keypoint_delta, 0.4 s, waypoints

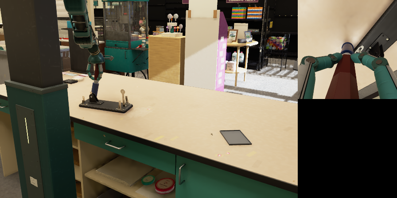R -320 396 1793, -2 100 -1, -33 -2 -94, 22, tips 0 -20 151, 14 8 152, -18 11 151. Base. Camera 543, 0 28 96, 100 1 0

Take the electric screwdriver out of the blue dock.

R521498506501499489511501519t500521489i471485479m530483481 B500500500
